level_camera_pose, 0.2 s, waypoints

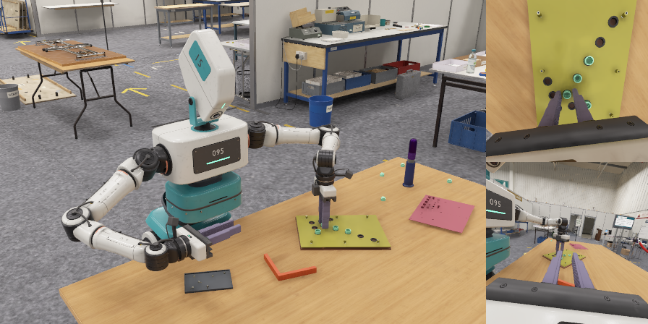R -43 733 1263, 79 0 61, 61 0 -79, 26. L 284 898 1565, 1 100 0, 13 0 -99, 29. Base. Camera 925, -1 38 92, 100 2 0
R489683566579500561561500421026 L571725641501600500513500401029 B500500500

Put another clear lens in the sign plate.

L571725641502600500513500401032
